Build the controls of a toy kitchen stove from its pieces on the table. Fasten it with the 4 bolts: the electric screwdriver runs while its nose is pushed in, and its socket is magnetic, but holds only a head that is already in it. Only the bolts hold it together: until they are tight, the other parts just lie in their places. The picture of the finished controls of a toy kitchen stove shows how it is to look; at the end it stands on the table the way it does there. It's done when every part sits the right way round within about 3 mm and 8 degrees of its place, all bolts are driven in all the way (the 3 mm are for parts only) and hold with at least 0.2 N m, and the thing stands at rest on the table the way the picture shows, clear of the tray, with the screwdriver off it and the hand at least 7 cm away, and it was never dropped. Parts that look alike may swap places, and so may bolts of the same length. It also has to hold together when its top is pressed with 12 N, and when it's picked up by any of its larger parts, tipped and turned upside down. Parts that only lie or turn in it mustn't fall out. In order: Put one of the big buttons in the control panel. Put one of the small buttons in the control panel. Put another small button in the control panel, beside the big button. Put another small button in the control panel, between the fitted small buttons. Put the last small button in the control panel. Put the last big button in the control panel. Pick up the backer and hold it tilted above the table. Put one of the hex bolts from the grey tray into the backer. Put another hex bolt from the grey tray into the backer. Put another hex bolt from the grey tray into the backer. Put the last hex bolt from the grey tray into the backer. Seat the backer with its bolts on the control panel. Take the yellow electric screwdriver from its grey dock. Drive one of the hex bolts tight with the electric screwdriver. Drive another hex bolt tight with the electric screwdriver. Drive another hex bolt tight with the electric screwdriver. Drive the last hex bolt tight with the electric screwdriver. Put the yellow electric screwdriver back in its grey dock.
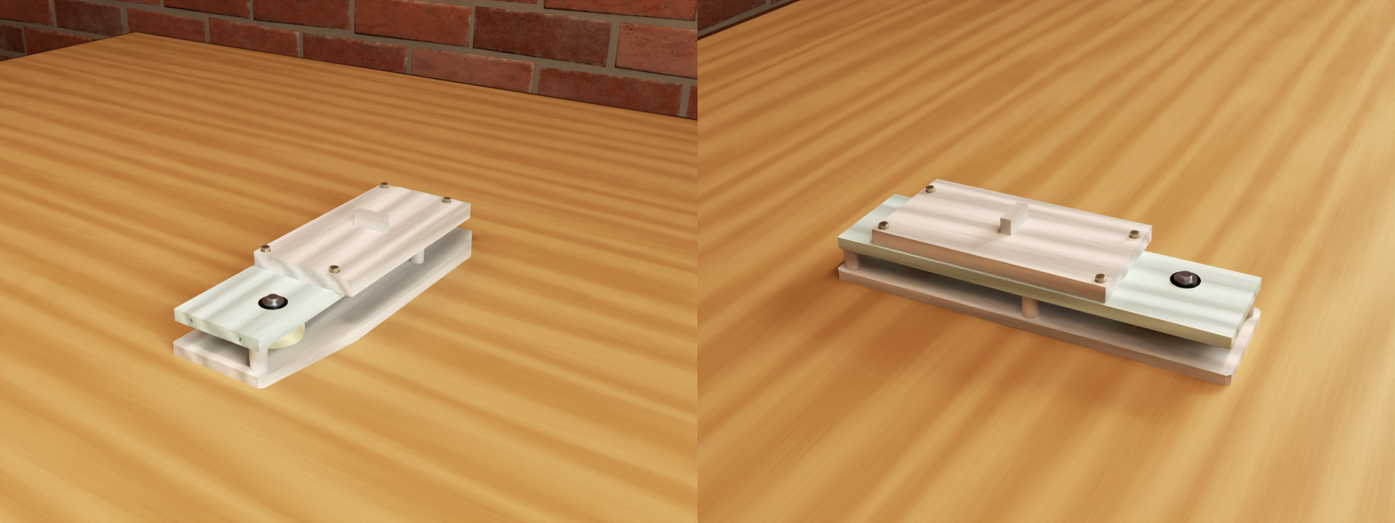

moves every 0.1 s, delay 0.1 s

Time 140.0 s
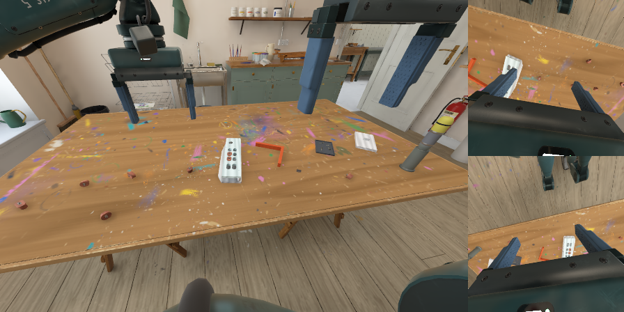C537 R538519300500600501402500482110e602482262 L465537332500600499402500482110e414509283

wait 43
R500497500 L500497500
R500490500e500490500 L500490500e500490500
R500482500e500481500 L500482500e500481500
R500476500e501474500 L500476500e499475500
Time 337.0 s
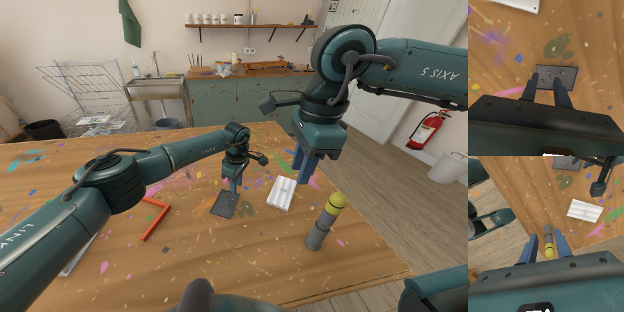C537 R537561312500600501502499600033e609518295 L504611350500600500453500412030e451552297

B500462500
B501464500
B501466500
B500468500
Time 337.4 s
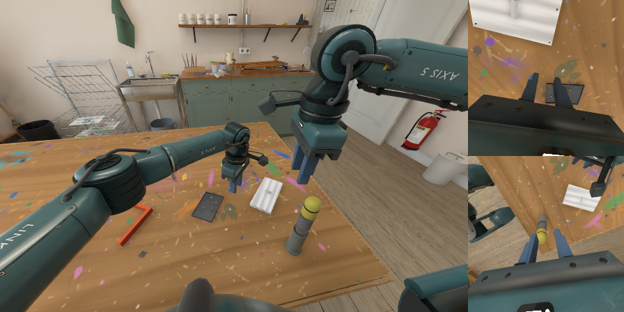C537 R537561312500600501502499600033e609518295 L504611350500600499453499412030e451552297

B500469500
B500471500
B500473499
B500475500
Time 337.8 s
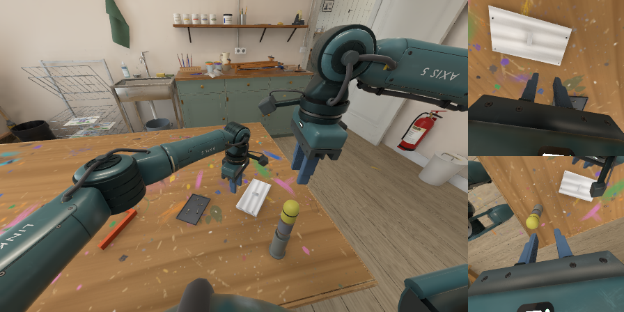C537 R537561312500600501502499600033e609518295 L504611350500600499453499412030e450552297

B500477500
B500480500
B500482499
B500485500
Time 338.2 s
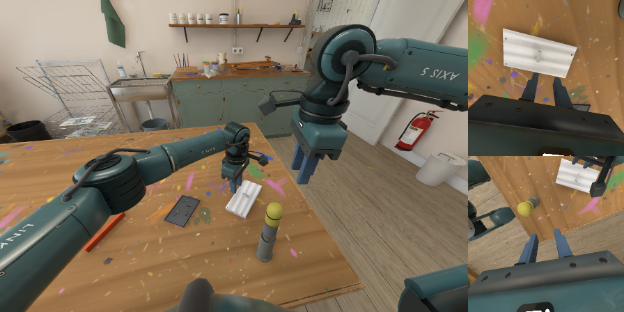C537 R537561312500600501502499600033e609518295 L504611350500600499453499412030e451552297

B500487500
B500490500
B500493500
B500496500
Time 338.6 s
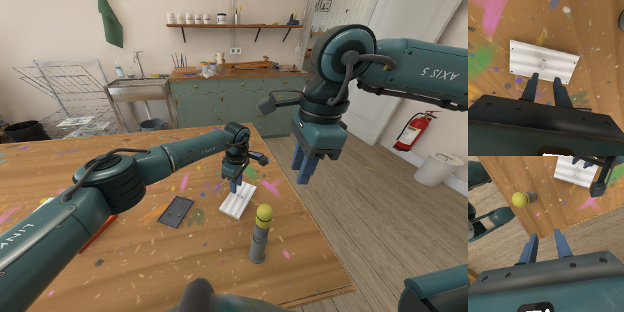C537 R537561312500600501502499600033e609518295 L504611350500600499453499412030e450552297

hold
hold
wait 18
L500500500500500500492
L502502501
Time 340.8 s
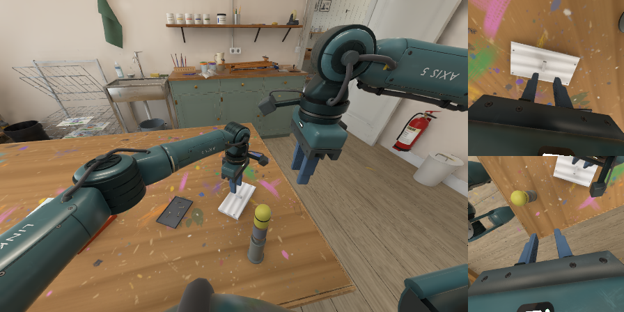C537 R537561312500600501502499600033e609518295 L504611350500600499453500412030e451552297

L505505501
L506511502
L504518502
L503521501
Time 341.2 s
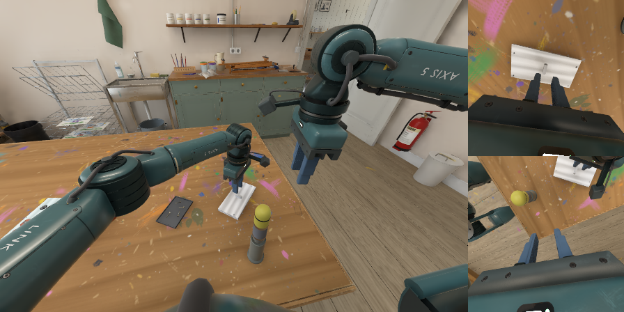C537 R537561312500600501502499600033e609518295 L506614350500600499452499412022e454554297

L502520500
L502515500
L500512500
L500509500
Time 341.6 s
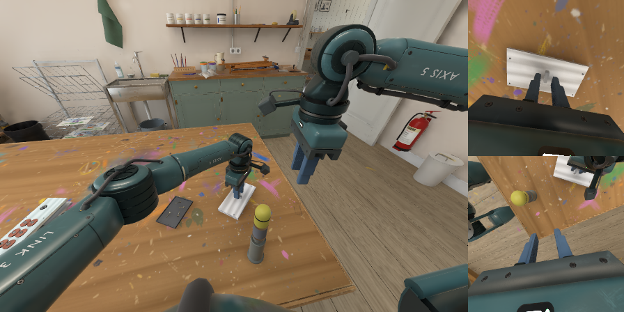C537 R537561312500600501502499600033e609518295 L507622350500600499452499412022e456557296

L500507500
hold
L500501500
hold
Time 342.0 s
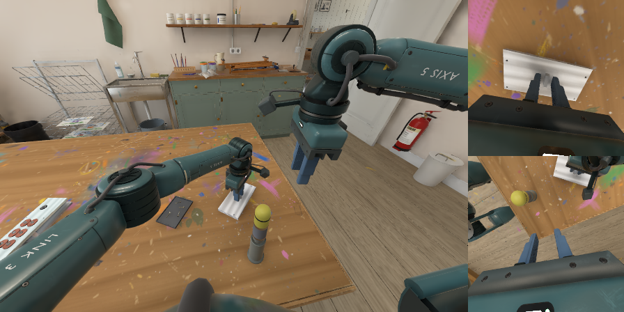C537 R537561312500600501502499600033e609518295 L507624350500600499453500412022e457558295

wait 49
L500500500500500500478
hold
hold
hold
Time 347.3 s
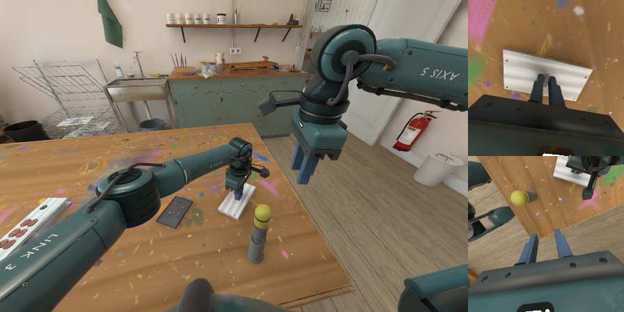C537 R537561312500600501502499600033e609518295 L507624350500600499453499412007e457558295

R500500500500500500489
R504503503500502500500 L500494500
R509508508500505500500 L500487500
R516515514500509500500 L500477500
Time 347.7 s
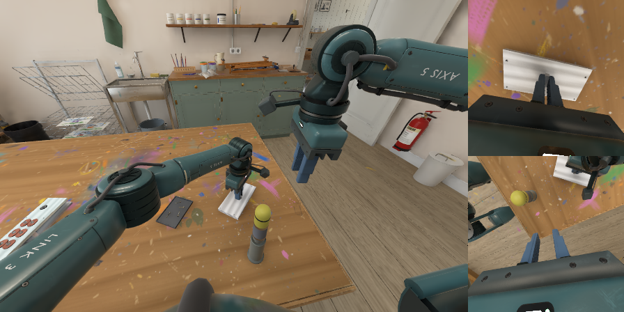C537 R537561312500600501502499600022e610519295 L507624350500600499453499412006e457558296

R521520519500512500500 L499471500
R526524522500516500500 L497468498500503498500
R529527525500519500500 L495468496501506495500
R531530526500519500500 L491470494502510491500
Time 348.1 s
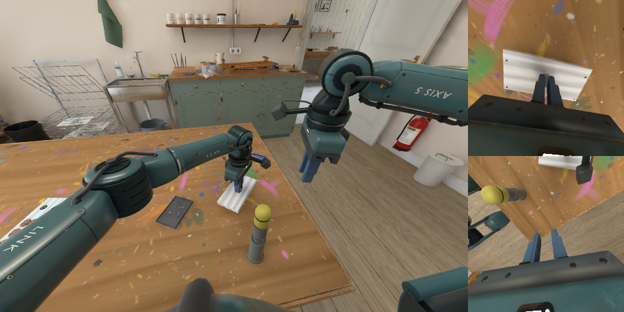C537 R547570321500600501523499597022e616526290 L506611350502600500450501413006e449551297

R531531526500519500500 L489472492503514487500
R532530527500520499500 L488476490505517485500
R533529529501520499500 L488479490506518485500
R532529530501519500500e505507495 L488483489507518485500
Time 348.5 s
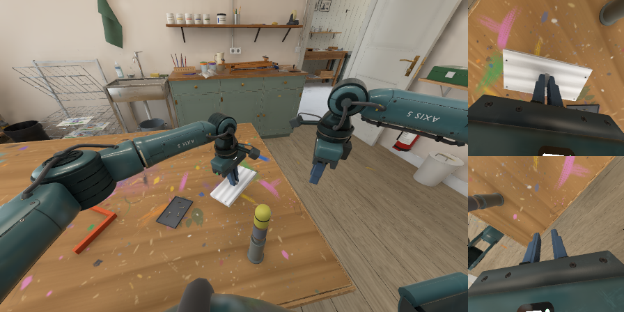C537 R560583332500600500549500587022e620533287 L501600346521598504435517426006e429550296

R530530529500519500500 L488485489508517486500
R529531529500519500500 L488485489509517486500
R530531530501519499500 L488485490509516486500
R529527527501517499500 L488484491510516486500
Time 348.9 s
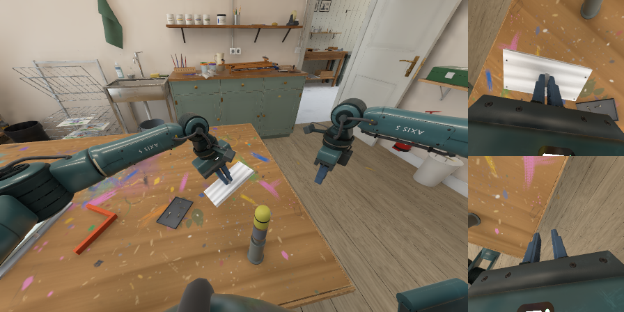C537 R573597344500600500571500570022e621536287 L496594342542590508425540447006e413554290

R526522523501515500500 L487484491511515486500
R520518519501513500500 L488485491512513487500
R515514516500510500500 L490487492511512489500
R510510511500507500500 L492489493509510491500
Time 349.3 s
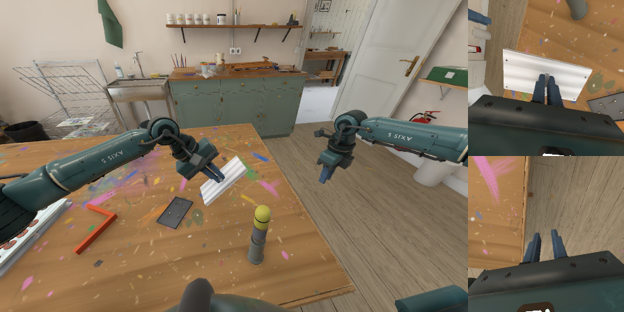C537 R583605352501600500583499555022e619538289 L491588338559580512426559468006e403558284

R507506507500504500500 L493491494507507493500
R503502503501502500500 L495494496505505495500
L497496497503503497500
R500500500 L498498498
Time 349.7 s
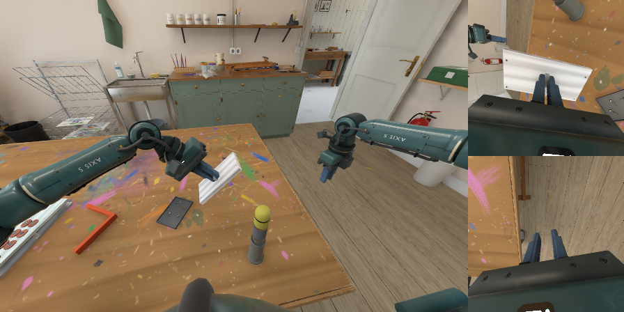C537 R586608356500600500587499549022e618539290 L488584336569572513430570485006e397562278

hold
L500499500500500500500
hold
hold
hold
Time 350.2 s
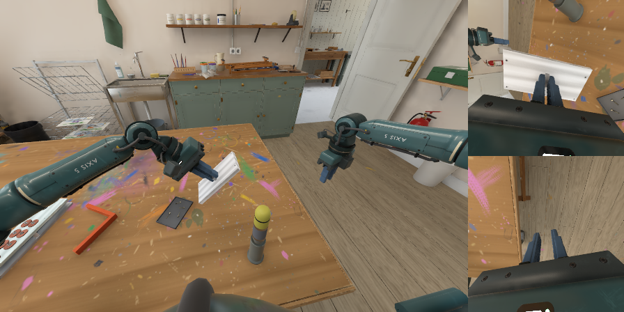C537 R586608356501600501587499549022e618539290 L488584335569571513430570485006e397562278

B500501500
B500503500
B500506500
B500508500
B500511500
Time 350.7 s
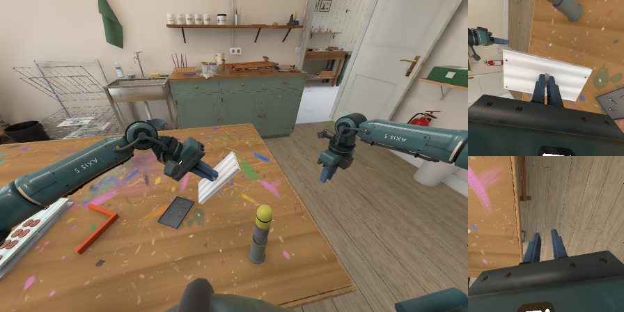C537 R586608356500600501587499549022e618539290 L488584335569571513430570485006e397562278

B500514500
B500517500
B500519501
B500521501
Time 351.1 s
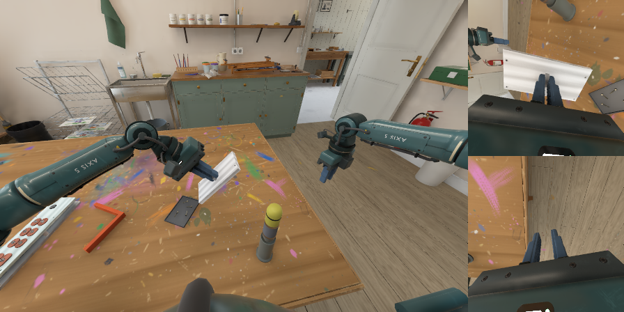C537 R586608356500600501587499549022e619539290 L488584335569571513430570485006e398562278

B500523500
B500526500
B500528500
B499530501
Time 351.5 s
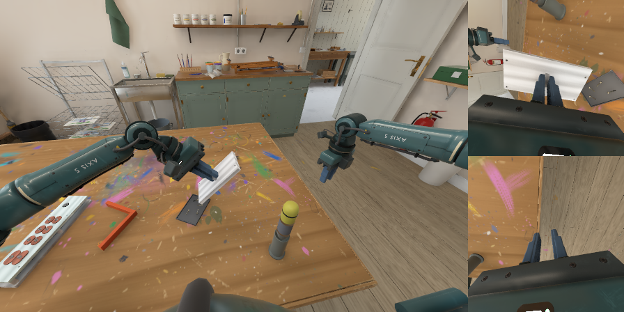C537 R586608356500600500587499549022e620539290 L488584335569571513430570485006e398562278

B499532500
R500500500 L500500500 B500534500
B500535500
B500536501
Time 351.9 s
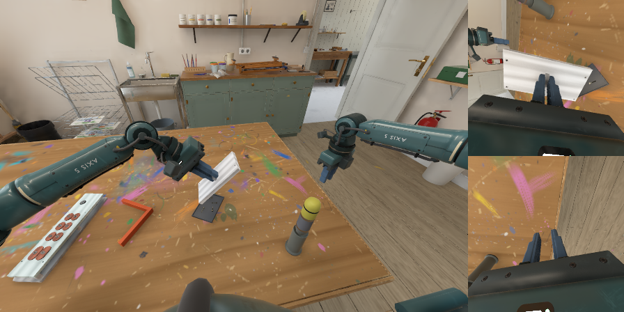C537 R586608356500600501587499549022e618539290 L488584335569571513430570485006e397562278

B500538501
B500539501
B500540500
B500540500
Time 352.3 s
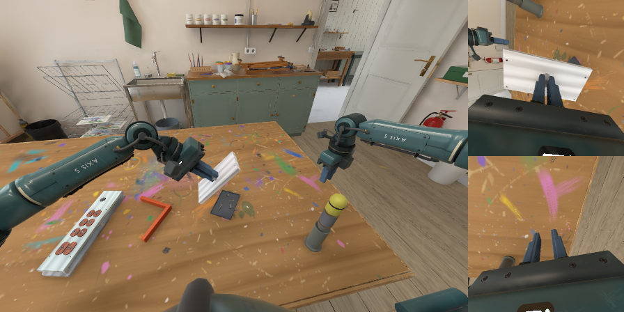C537 R586608356501600501587499549022e619539290 L488584335569571513430570485006e397562278

B500541500
B499542501
B499542501
B500542501
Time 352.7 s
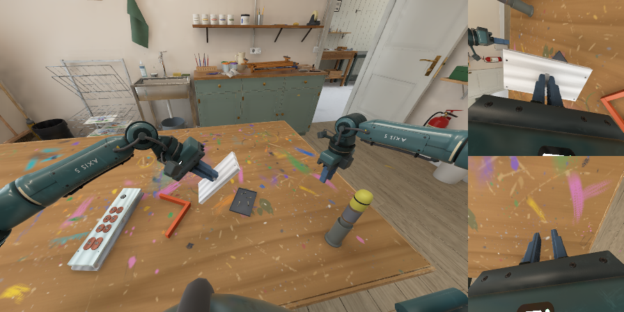C537 R586608356500600500587499549022e621539290 L488584335569571513430570485006e399562279

B500542500
B500541500
B500541501
B500540501
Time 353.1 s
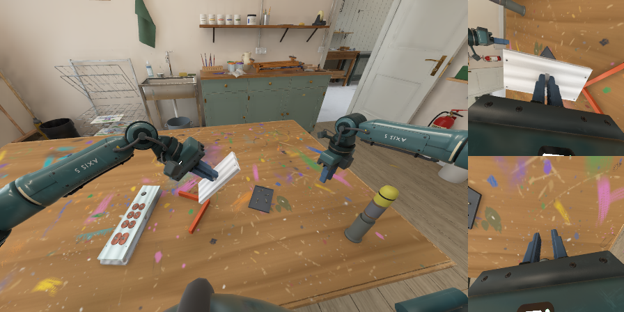C537 R586608356500600501587499549022e618539290 L488584335569571513430570486006e397562278

B500539501
B499538500
B499537500
B500536500
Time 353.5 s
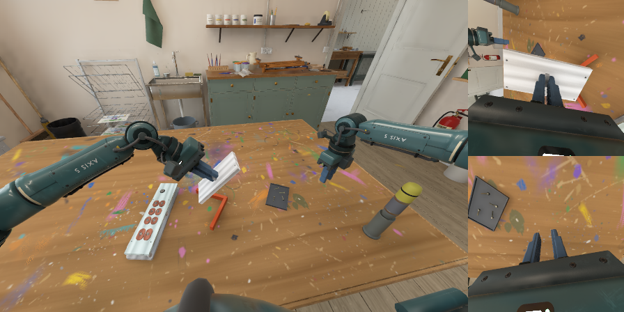C537 R586608356501600501587499549022e618539290 L488584335569571513430570485006e397562278

B500534501
B500532501
B500530500
B500529500
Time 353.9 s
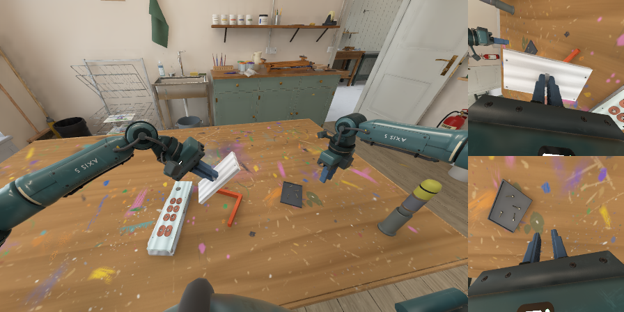C537 R586608356501600501587499549022e618539290 L488584335569571513430570486006e397562278

B500527500
B500524501
B500522500
B500520500
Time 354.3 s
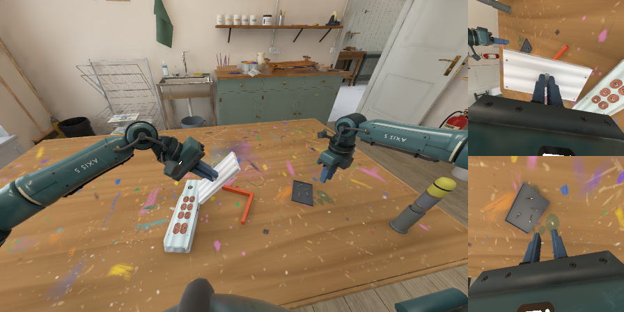C537 R586608356501600501587499549022e618539290 L488584335569571513430570485006e397562278

B500517500
B500514501
B500512500
B500509500
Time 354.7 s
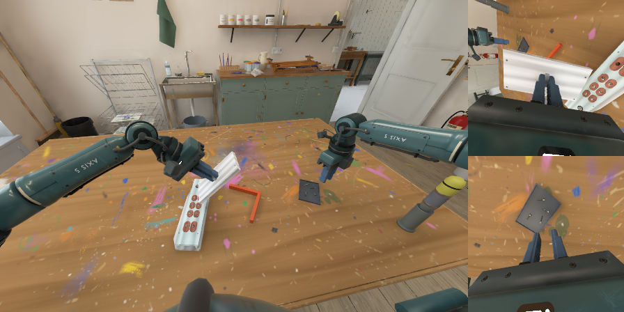C537 R586608356501600501587499549022e618539290 L488584335569571513430570485006e397562278

B500506500
B500504500
hold
hold
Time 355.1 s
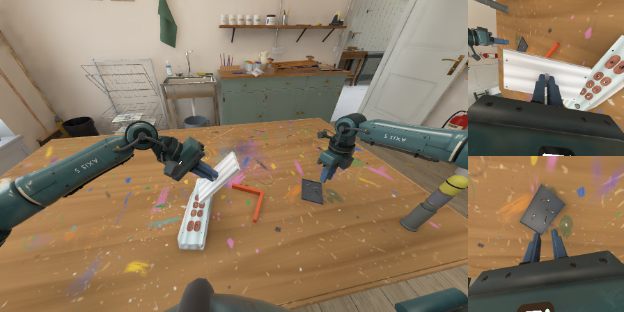C537 R586608356501600501587499549022e618539290 L488584335569571513430570485006e397562278

hold
hold
hold
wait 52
R499501500500503500500
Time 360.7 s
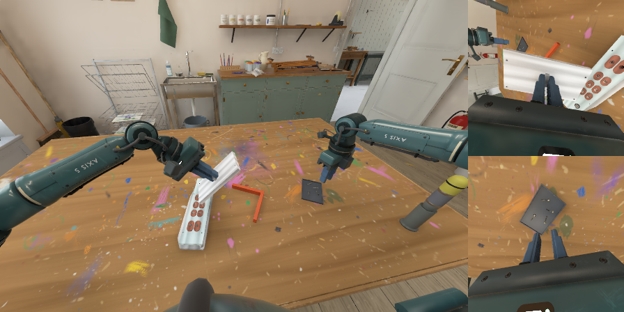C537 R586608356500600501587499549022e618539290 L488584335569571513430570485006e397562278

R498502501500508500500
R496504502500516500500
R493506504500524500500
R491507505500529500500
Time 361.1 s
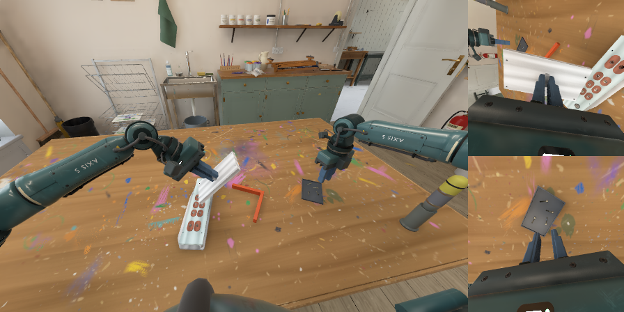C537 R584609357500600500596499529022e617540291 L488584335569571513430570485006e397562278

R490507505500531500500
R490508504500530500500
R490509504500528500500
R492510503500525500500
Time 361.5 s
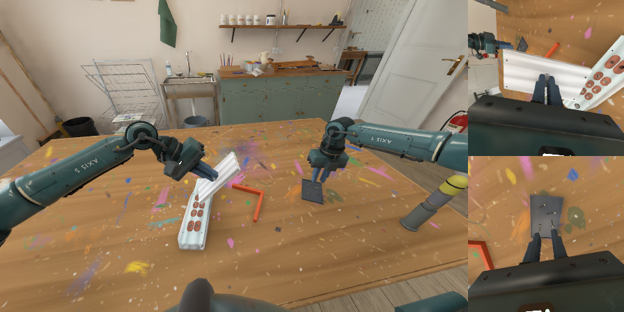C537 R580613359500600500599500487022e615541295 L488584335569571513430570485006e397562278

R494511503500522500500
R496513502500517500500
R497515502500512500500
R498515501500507500500e496501504
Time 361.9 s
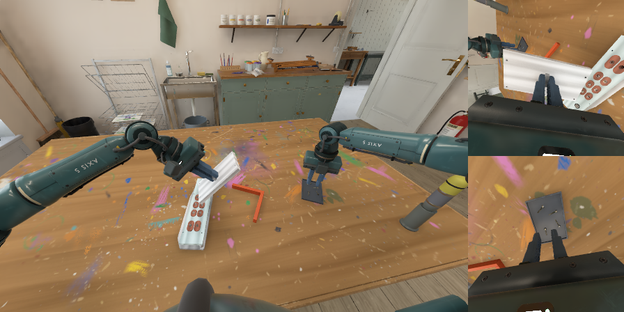C537 R578618360500600500592500462022e613543297 L488584335569571513430570485006e397562278

R499514501
R500510500
R500508500
R500504500
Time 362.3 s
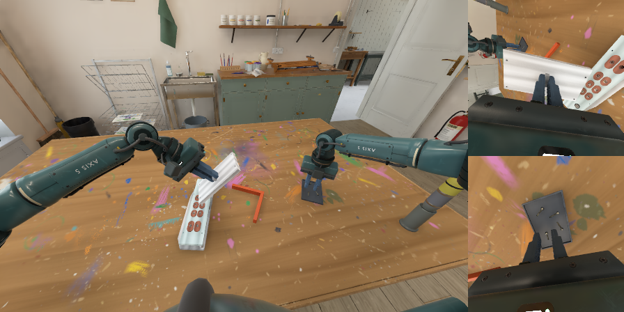C537 R577623360500600500591500459022e611544298 L488584335569571513430570485006e397562278

hold
hold
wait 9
R500501500500500500490
R500502500500499500500
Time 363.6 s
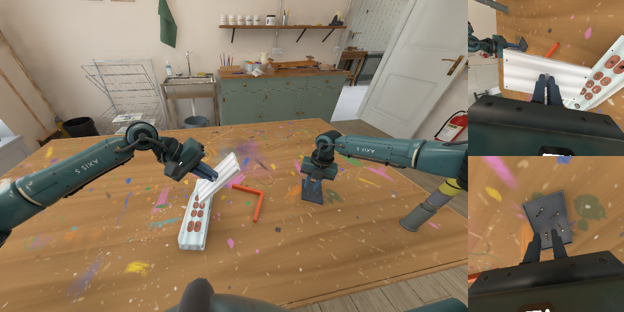C537 R577624360500600500591500459017e611544298 L488584335569571513430570485006e397562278

R500504500
R499506500500499500500
R499508499500499500500
R500508499
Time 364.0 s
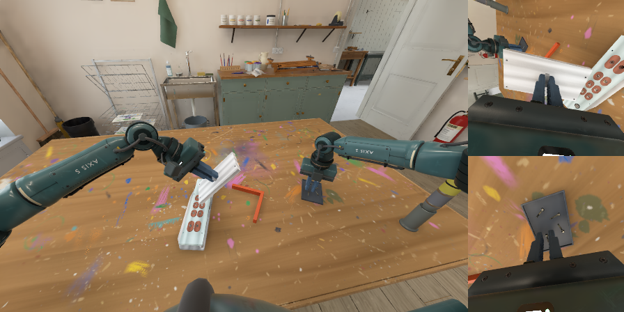C537 R577626360500600500592500461012e611545298 L488584335569571513430570485006e397562278

R501506500
R500505500
R500504500
R501504500
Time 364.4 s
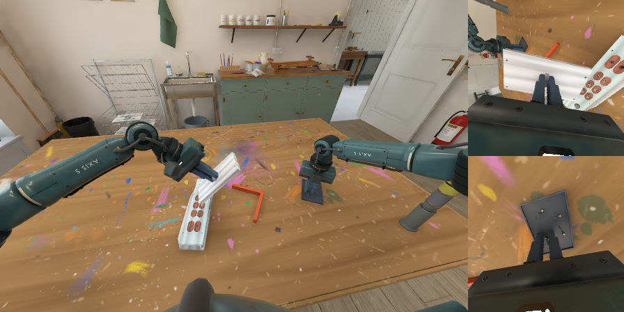C537 R577628360500600500592500461012e611546298 L488584335569571513430570485006e397562278

R501503500
R500502500
R500503500
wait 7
R499502500
R499500500500500500488
hold
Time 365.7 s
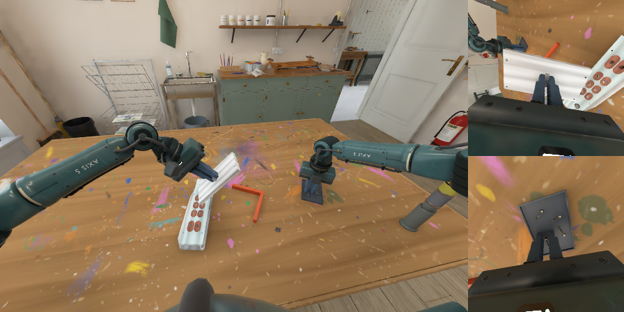C537 R577629360500600500592500461011e610547298 L488584335569571513430570485006e397562278

hold
hold
R500499500
R500493500
